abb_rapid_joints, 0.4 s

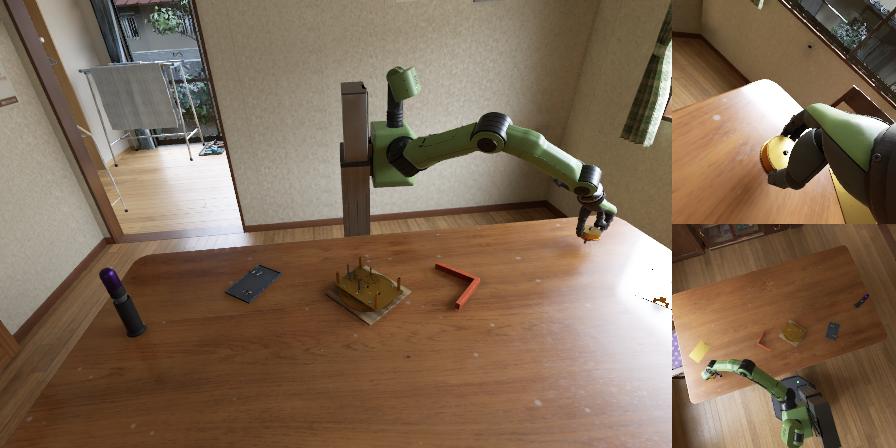R joints -44 136 72 31 122, 601 -444 815, 0 -1 -100, 96 30 0, 53, tips 16 15 125, 23 82 125, 6 83 125, -10 43 56. Torso joints 437. Base. Camera -157 -1384 1440, -3 86 -51, 100 0 -6
MoveAbsJ [-44.1,135.9,72.4,31.4,122.3], vmax, fine, tool0;
g_MoveTo 52.9;
Set_thumb [16.2,14.6,124.6];
Set_index [23.4,82.4,125.2];
Set_middle [6.1,82.7,125.0];
Set_ring [-10.1,42.9,55.7];
Set_torso [436.9];
Set_base [0.0,0.0,0.0];

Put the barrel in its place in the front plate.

MoveAbsJ [-42.1,136.4,69.5,36.9,121.9], vmax, fine, tool0;
g_MoveTo 38.2;
Set_thumb [20.8,61.8,107.5];
Set_index [20.9,57.2,120.3];
Set_middle [6.0,58.9,118.1];
Set_ring [-10.0,42.3,55.8];
Set_torso [428.7];
